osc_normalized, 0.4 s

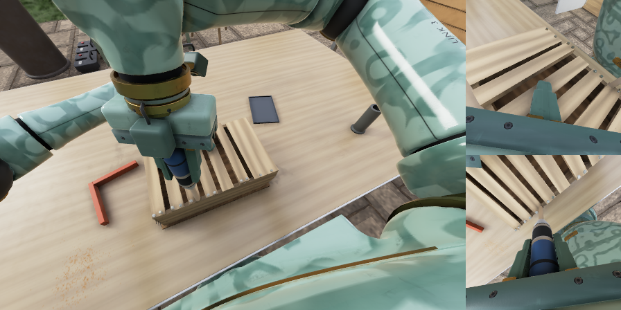R 338 -6 220, -18 10 -98, -49 -87 0, 32. L 460 -79 96, -63 -53 -57, -64 77 0, 0. Base. Head -24 57. Camera 194 -28 456, 50 -22 -84, -41 -91 0

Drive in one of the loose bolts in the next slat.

[0.000, 0.000, 0.000, 0.000, 0.000, 0.000, 0.60, 0.000, 0.000, 0.000, 0.000, 0.000, 0.000, 1.00, 0.000, 0.000, 0.000, 0.000, 0.000]
